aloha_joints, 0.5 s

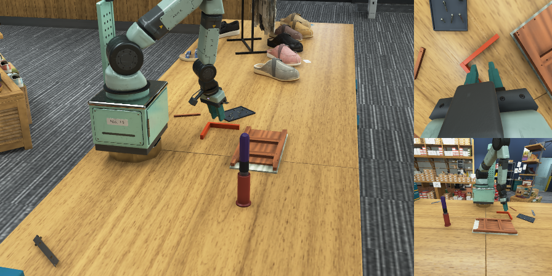R joints -29 47 12 138 1 -23 -27, 267 230 70, 16 30 -94, 88 -48 0, 26. Camera 688 -1697 901, -21 88 -43, 97 23 -1
[-0.500, 0.823, 0.214, 2.413, 0.025, -0.397, -0.479, 0.28]

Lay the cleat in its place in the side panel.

[-0.631, 0.923, 0.327, 2.382, -0.165, -0.511, -0.613, 0.28]
